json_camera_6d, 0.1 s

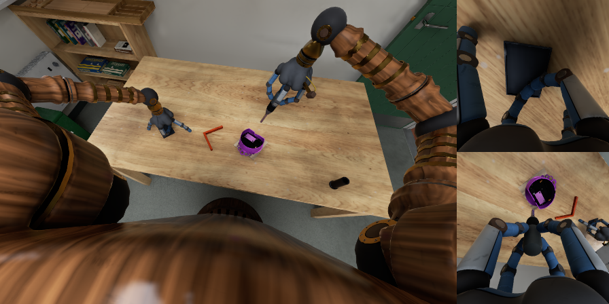R 214 -233 670, -20 38 90, -87 -49 1, 30, tips 0 -25 178, 24 -1 177, 0 24 178, -25 0 178. L -378 -141 979, 0 43 90, 6 -90 43, 0, tips 0 8 162, 132 0 168, 0 -8 162, -132 0 168. Base. Camera 830, 0 -43 -90
{"right": {"position": [0.214, -0.233, 0.670], "rotation": [-0.451, 0.781, -0.431, -0.869, -0.495, 0.012], "gripper": 0.030, "thumb": [0.000, -0.025, 0.178], "index": [0.024, -0.001, 0.177], "middle": [0.000, 0.024, 0.178], "ring": [-0.025, 0.000, 0.178]}, "left": {"position": [-0.378, -0.141, 0.979], "rotation": [-0.998, -0.050, 0.023, 0.055, -0.902, 0.429], "gripper": 0.000, "thumb": [0.000, 0.008, 0.162], "index": [0.132, 0.000, 0.168], "middle": [0.000, -0.008, 0.162], "ring": [-0.132, 0.000, 0.168]}, "base": [0.000, 0.000, 0.000]}

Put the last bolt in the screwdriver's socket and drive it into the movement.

{"right": {"position": [0.214, -0.234, 0.669], "rotation": [-0.451, 0.781, -0.432, -0.869, -0.495, 0.011], "gripper": 0.015, "thumb": [0.001, -0.005, 0.166], "index": [-0.003, -0.002, 0.161], "middle": [-0.001, -0.003, 0.162], "ring": [0.004, -0.001, 0.160]}, "left": {"position": [-0.378, -0.144, 0.973], "rotation": [-0.999, -0.047, 0.023, 0.053, -0.901, 0.430], "gripper": 0.000, "thumb": [0.000, 0.006, 0.161], "index": [0.127, 0.000, 0.171], "middle": [0.000, -0.005, 0.160], "ring": [-0.127, 0.000, 0.171]}, "base": [0.000, 0.000, 0.000]}
